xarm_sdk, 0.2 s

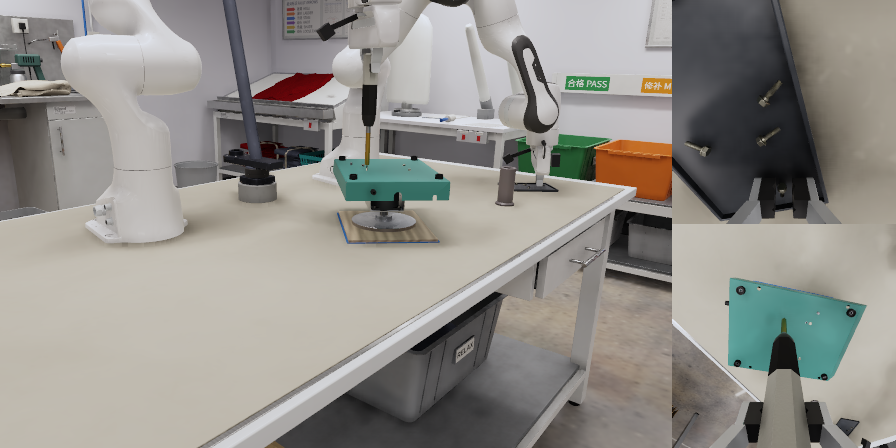R 378 -29 341, 2 3 -100, -83 56 0, 28. L 489 679 18, 4 2 -100, -42 91 0, 12. Camera 1067 -962 345, -61 74 -28, 77 64 2
right.set_servo_cartesian([377.6, -29.2, 341.0, -179.9, 2.3, -123.8])
right.set_gripper_position(296)
left.set_servo_cartesian([489.4, 678.9, 18.3, -180.0, 2.7, -155.3])
left.set_gripper_position(124)

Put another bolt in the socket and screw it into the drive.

right.set_servo_cartesian([377.9, -29.0, 339.4, -179.9, 2.4, -123.8])
right.set_gripper_position(1)
left.set_servo_cartesian([489.5, 678.6, 17.5, -180.0, 2.7, -155.4])
